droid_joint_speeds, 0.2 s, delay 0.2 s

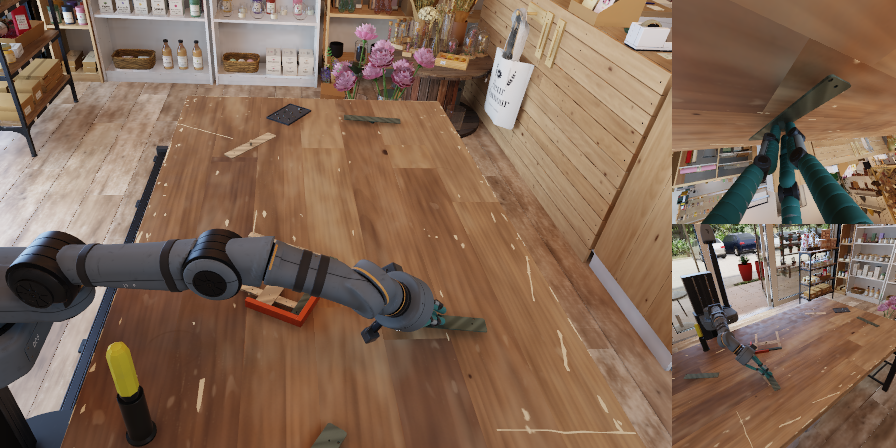R joints 1 11 72 31 29 57 -112, 909 21 48, 62 42 -67, -76 53 -38, 10. Torso joints 585. Base. Camera 589 -669 802, 11 79 -60, 99 -9 6

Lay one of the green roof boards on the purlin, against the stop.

[-0.02, 0.01, -0.18, 0.10, -0.14, 0.10, 0.10, 0.95, 0.000, 0.000, 0.000, 0.00]
